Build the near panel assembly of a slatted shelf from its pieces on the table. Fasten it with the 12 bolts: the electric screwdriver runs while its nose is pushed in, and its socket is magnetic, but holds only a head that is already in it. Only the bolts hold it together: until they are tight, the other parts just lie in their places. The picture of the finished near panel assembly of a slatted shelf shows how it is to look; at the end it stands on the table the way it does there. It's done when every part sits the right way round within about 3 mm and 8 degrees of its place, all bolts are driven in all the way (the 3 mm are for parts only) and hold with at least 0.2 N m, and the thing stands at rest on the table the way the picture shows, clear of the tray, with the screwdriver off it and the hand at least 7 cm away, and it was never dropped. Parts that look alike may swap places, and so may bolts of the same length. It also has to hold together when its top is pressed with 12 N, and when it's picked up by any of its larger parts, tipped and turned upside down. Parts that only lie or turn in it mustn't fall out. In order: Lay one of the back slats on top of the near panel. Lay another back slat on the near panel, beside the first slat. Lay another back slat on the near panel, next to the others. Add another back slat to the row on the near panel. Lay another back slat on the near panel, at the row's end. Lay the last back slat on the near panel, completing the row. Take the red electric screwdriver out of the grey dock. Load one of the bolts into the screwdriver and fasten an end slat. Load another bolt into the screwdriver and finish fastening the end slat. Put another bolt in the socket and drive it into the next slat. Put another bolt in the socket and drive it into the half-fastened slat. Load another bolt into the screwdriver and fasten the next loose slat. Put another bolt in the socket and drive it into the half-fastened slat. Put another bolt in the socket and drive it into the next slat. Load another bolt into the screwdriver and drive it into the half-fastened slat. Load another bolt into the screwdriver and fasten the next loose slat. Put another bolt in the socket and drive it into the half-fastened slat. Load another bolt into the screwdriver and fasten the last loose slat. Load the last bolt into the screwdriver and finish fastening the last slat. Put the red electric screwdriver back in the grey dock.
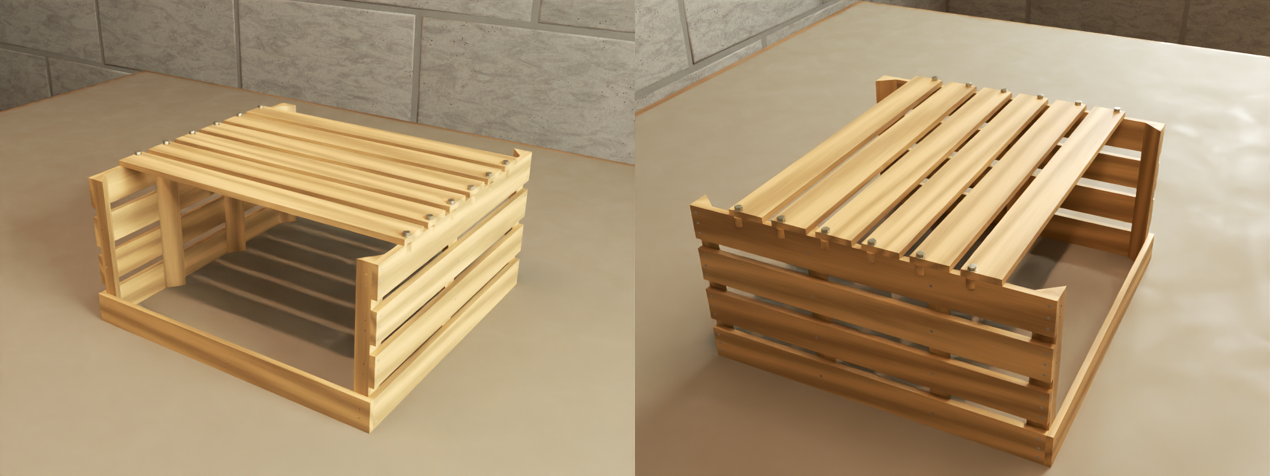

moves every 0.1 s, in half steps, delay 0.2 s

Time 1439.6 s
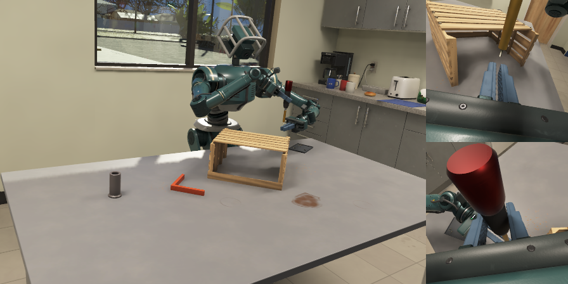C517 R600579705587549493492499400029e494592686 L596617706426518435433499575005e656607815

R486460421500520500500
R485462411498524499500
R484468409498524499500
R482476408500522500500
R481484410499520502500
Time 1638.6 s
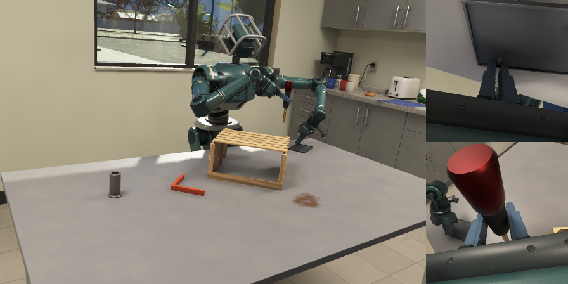C517 R600581706587549493493499400029e493594687 L633652774463587532435501424007e663572823

L501504498
hold
L500504500
L500504500500500500493
hold
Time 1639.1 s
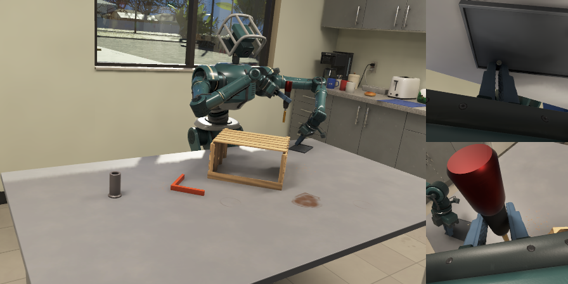C517 R600581707587548493493499400029e493594687 L633653774463587533435501424007e663572823

hold
hold
hold
hold
hold
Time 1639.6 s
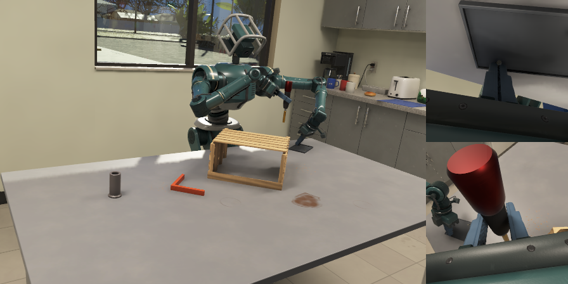C517 R600581706587548493493499400029e493594687 L633653774463587533435501424002e663572823

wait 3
L500502500
L500500500
L501496498
L505492496
L510488494
L508494493
L505504494
L504510497
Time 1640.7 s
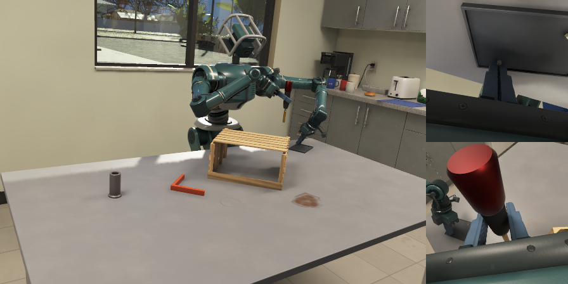C517 R600581706587548493492499400029e493594687 L634651773463587532435501424002e663572823

L501508498
L498506499
hold
hold
hold
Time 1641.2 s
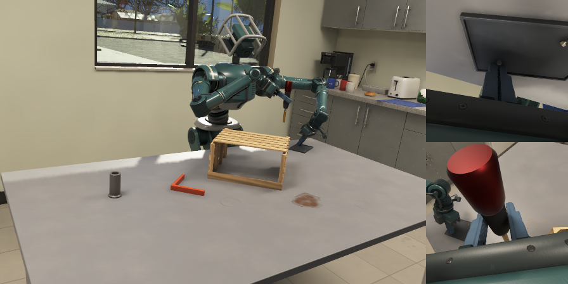C517 R600581706587548493493499400029e493594687 L635653773463587533435501424002e663572821

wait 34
L500502500500500500514
L500502500500500500507
hold
hold
L499502502
hold
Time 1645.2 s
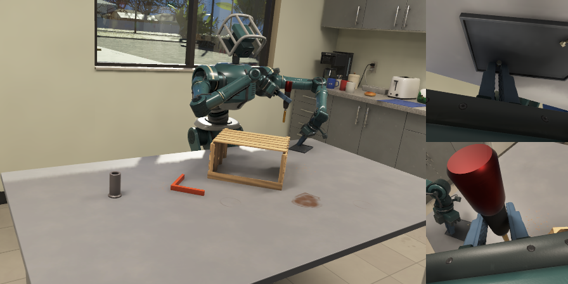C517 R600581706587548493493499400029e493594687 L635653773463587533435501424007e663572821

hold
L499498502
L499494502498500499500
L499488502497500496500
L499482502493500492500
L502478501484500483500
L503476499478500473500
L503478499473500466500
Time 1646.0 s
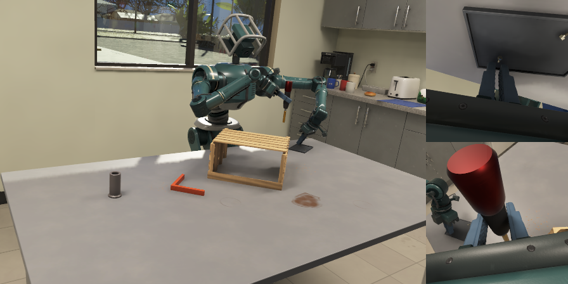C517 R600581706587548493493499400029e493594687 L634650773467590529435501424007e663570826

L503482499471500465500
L502486501472500470500
L500490500477500475500
L498494499484500483500
L500498500493500492500
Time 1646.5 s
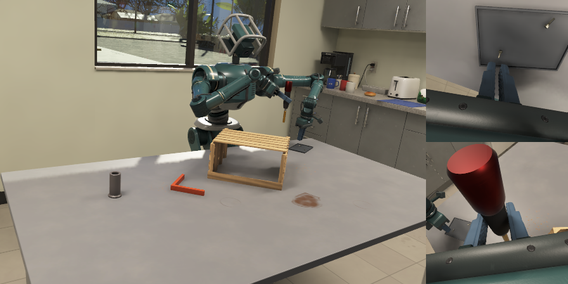C517 R600581706587548493493499400029e493594687 L635645773495600505435501424007e662568838

L500500500497500496500
hold
hold
hold
hold
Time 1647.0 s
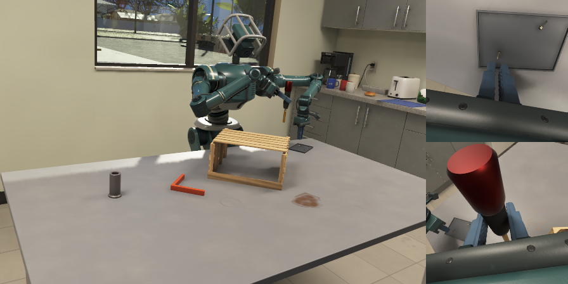C517 R600581706587549493493499400029e493594687 L635644773502600499435501424007e661568839

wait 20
L500502500
L500508500
L501516498500502500500
L503526499500504500500e501500489
L503532499500506500500
L503528499
L500522500
